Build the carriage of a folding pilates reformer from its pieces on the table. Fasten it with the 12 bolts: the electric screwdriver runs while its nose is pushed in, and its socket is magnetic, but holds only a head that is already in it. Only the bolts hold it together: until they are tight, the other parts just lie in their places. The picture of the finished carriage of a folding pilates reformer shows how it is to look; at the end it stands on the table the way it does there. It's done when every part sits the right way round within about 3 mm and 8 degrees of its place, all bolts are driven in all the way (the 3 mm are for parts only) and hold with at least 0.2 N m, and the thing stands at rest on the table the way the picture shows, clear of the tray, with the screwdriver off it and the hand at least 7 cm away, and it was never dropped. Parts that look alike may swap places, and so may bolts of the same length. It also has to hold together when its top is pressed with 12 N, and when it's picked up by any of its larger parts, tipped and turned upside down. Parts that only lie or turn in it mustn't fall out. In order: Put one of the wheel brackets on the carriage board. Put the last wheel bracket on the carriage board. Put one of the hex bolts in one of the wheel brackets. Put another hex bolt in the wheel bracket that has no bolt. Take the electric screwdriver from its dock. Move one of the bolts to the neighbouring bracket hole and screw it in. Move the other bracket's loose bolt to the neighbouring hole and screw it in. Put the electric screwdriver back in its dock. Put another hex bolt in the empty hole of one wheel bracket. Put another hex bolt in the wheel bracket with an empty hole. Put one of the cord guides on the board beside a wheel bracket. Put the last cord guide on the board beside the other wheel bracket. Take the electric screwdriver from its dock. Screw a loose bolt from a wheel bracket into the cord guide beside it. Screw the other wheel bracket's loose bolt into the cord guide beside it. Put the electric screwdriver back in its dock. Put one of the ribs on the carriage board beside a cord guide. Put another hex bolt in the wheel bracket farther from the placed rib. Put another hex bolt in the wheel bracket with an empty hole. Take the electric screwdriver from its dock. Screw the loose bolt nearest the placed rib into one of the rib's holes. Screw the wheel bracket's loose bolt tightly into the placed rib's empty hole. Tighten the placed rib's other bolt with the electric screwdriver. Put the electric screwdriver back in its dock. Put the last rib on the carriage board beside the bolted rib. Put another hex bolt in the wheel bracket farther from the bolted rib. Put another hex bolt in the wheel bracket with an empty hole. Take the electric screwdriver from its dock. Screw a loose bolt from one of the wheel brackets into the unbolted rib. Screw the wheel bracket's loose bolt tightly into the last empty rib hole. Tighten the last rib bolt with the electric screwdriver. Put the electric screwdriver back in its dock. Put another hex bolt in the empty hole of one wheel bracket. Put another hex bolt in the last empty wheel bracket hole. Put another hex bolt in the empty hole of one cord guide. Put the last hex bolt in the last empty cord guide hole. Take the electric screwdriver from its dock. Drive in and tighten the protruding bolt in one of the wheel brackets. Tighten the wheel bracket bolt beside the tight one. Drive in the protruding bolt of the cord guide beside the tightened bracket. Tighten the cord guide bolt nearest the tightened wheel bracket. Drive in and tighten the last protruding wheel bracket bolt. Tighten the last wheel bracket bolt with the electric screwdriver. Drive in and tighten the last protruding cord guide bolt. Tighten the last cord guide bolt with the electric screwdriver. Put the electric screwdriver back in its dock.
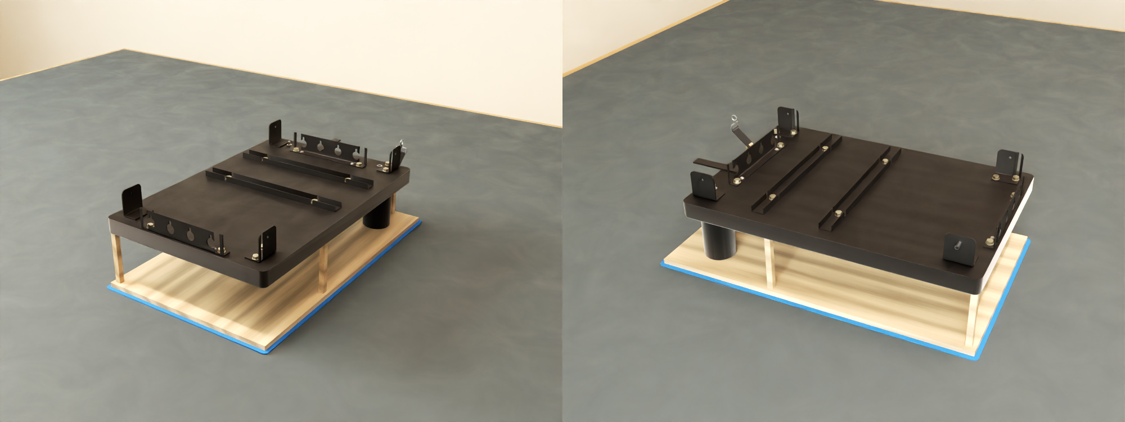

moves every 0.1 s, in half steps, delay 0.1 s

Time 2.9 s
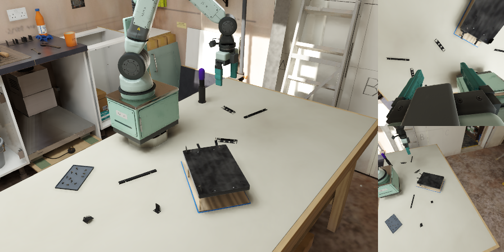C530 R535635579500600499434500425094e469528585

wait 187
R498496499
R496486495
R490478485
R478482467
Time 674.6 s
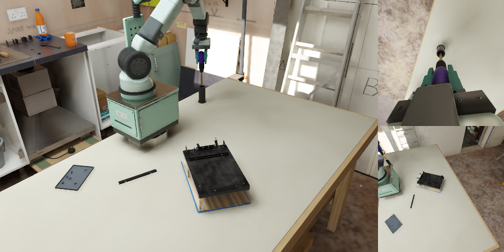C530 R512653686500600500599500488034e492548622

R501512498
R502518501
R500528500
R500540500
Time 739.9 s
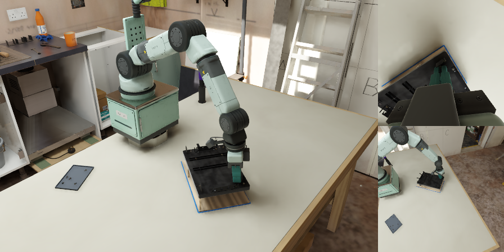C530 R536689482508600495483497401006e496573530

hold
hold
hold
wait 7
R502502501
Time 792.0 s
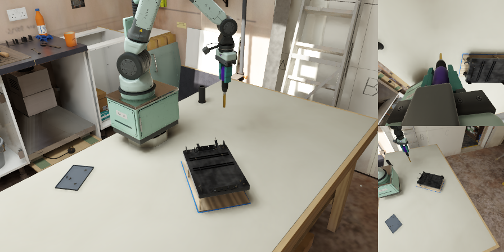C530 R534639584500600500529500404034e470529580

R485498393499568502500
R483500392499564502500
R481502392499562502500
R479506396500554500500
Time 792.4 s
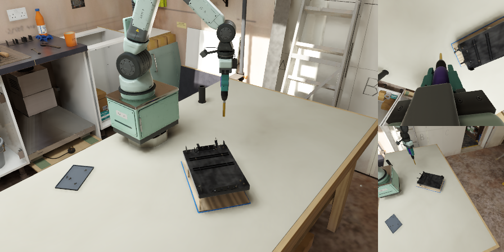C530 R531639562499600501480501402034e470529575

R479512407498546499500
R482522423497536501500
R487528442499526502500
R491532463500518500500
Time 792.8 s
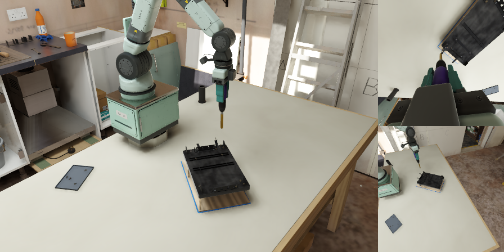C530 R527642544499600500451500413034e472531569

R497532482500512500500
R499520495
R501508498
R500500500
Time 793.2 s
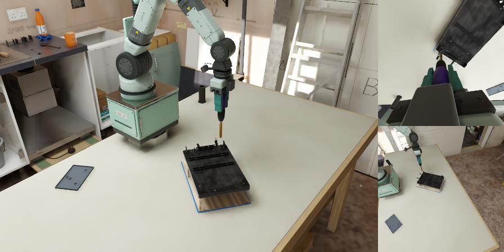C530 R527648540499600501445500417034e475533567

hold
hold
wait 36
R505504499501500503500
R512514495503500506500
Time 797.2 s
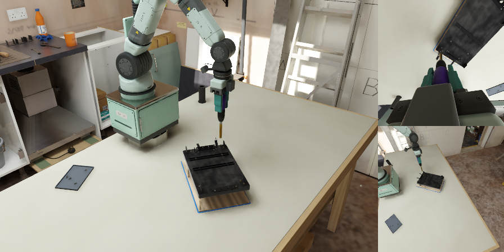C530 R527648540499600501445500417034e476533567

R515524495504500509500
R515528495505500512500
R512526495504500509500
R506522497
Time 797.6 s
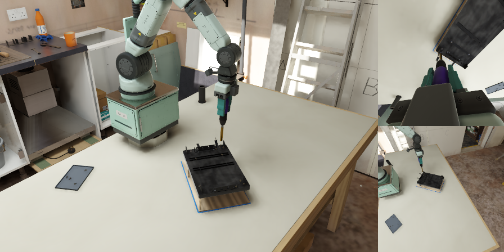C530 R530653539491600504445498417034e484538563

R500512500
R497504501
hold
hold
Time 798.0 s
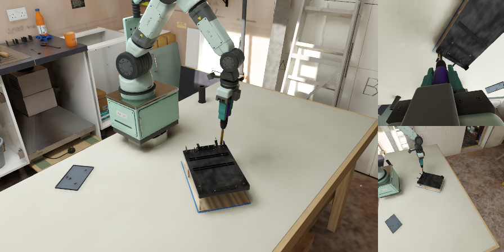C530 R530656539491599504445498417034e484539562

hold
hold
hold
hold
hold
hold
R501498498
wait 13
R500500500
R500502500
R500502500
